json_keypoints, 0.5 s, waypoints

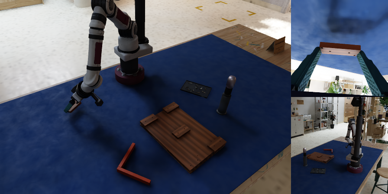R 114 -373 51, -53 -31 -79, 50 -87 1, 75. Camera 923 -510 741, -63 42 -65, 55 83 1
{"arm": {"points": [177.7, -335.8, 145.6, 90.4, -332.2, 50.7, 137.5, -414.4, 51.5]}}

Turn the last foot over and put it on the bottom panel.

{"arm": {"points": [243.5, -263.2, 212.2, 208.5, -235.4, 93.0, 257.5, -305.0, 92.8]}}
